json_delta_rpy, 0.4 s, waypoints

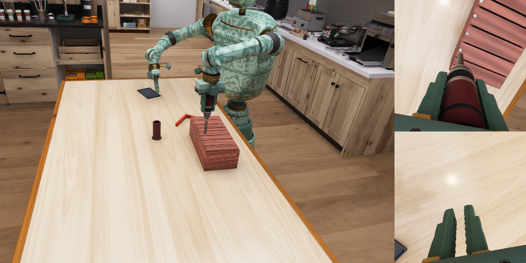R 469 -224 847, 12 45 -88, 38 80 46, 12. L 605 400 1035, 0 0 -100, -97 25 0, 33. Base. Camera 1341 1231 1575, -55 -66 -51, -79 60 7

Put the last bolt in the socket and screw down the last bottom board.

{"right": {"position": {"x": 2.1, "y": -75.4, "z": -18.8}, "rotation": {"roll": -28.2, "pitch": -15.4, "yaw": 25.3}, "grip": 0.14}, "left": {"position": {"x": -0.2, "y": 0.0, "z": 0.8}, "grip": 0.00}, "base": {"forward": 0.0, "left": -0.1, "turn_left": 0.0}}
